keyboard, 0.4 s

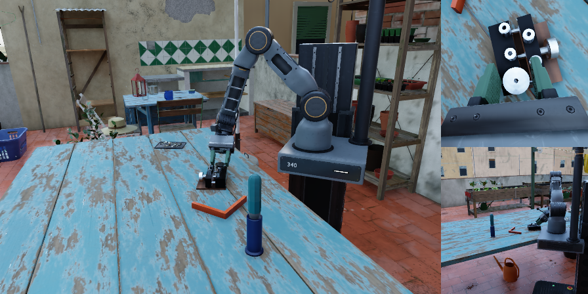R -15 444 1123, -15 69 -71, -98 -2 19, 45. Base. Camera 1277, -1 32 95, 100 3 0

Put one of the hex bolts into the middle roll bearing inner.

> r30 s1 i2 q6 j1 z3
